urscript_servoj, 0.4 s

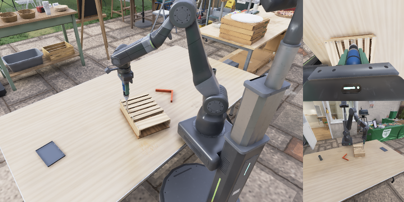R joints -50 32 88 1 59 -39, 411 327 993, 0 1 -100, 100 -2 0, 32. Torso joints 473. Base. Camera -498 633 1645, 71 -36 -61, -46 -89 0
servoj([-0.8800, 0.5651, 1.5347, 0.0103, 1.0371, -0.6803])
rq_move(181)
set_torso([0.473])
set_base([0.000, 0.000, 0.0000])

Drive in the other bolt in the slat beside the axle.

servoj([-0.8957, 0.5516, 1.5579, 0.0108, 1.0267, -0.6652])
rq_move(255)
set_base([0.000, 0.000, 0.0001])
